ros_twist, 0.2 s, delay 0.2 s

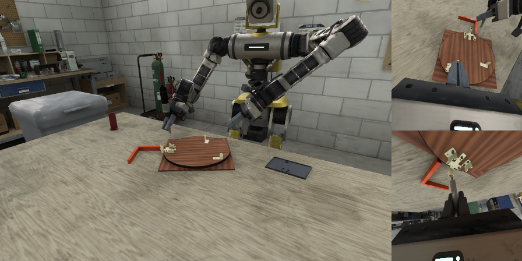R 528 -261 123, 66 -13 -74, 19 98 0, 10. L 476 14 160, 35 -70 -62, -90 -44 -1, 2. Base. Camera 1280 328 481, -80 -47 -37, -49 87 -4

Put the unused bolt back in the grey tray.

right_twist: {linear: {x: 0.000, y: 0.000, z: 0.000}, angular: {x: 0.00, y: 0.00, z: 0.00}}
right_gripper: {position: 0.007}
left_twist: {linear: {x: 0.002, y: 0.002, z: -0.002}, angular: {x: 0.00, y: 0.00, z: 0.00}}
left_gripper: {position: 0.000}
cmd_vel: {linear: {x: 0.000, y: 0.000}, angular: {z: 0.00}}
